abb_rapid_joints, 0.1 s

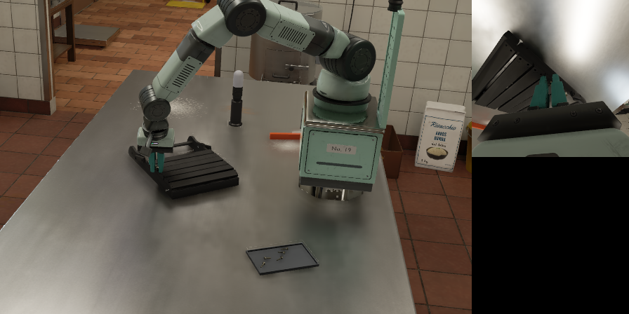R joints -37 62 -20 91 2 35 108, 491 107 58, 3 -30 -95, 99 10 0, 11. Camera 143 1740 874, 7 -90 -42, -99 -11 6
MoveAbsJ [-36.8,61.5,-20.4,91.2,2.3,35.1,107.9], vmax, fine, tool0;
g_MoveTo 11.3;

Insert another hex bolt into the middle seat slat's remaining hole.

MoveAbsJ [-36.8,61.4,-20.4,91.3,2.3,35.1,107.8], vmax, fine, tool0;
